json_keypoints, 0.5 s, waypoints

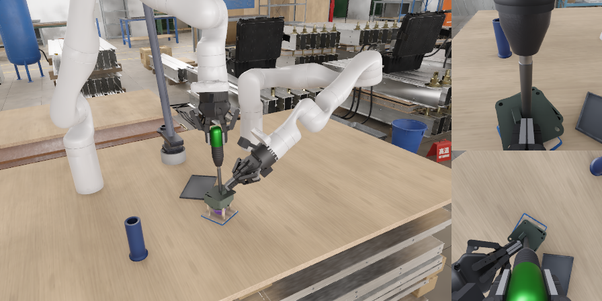R 425 6 257, 2 1 -100, -52 -86 -2, 32. L 429 48 99, -5 -84 -54, -100 7 -1, 0. Camera 1184 -330 605, -82 39 -43, 45 89 -3
{"right": {"points": [422.5, 5.3, 376.9, 438.3, 28.3, 257.4, 411.4, -16.4, 256.6]}, "left": {"points": [435.1, 149.1, 163.4, 418.7, 48.8, 99.0, 438.6, 47.4, 99.2]}}

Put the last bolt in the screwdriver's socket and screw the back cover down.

{"right": {"points": [423.0, 4.3, 372.2, 429.4, 12.4, 252.2, 418.8, -5.0, 252.2]}, "left": {"points": [435.1, 149.7, 160.8, 418.6, 49.8, 95.5, 438.7, 48.4, 95.6]}}
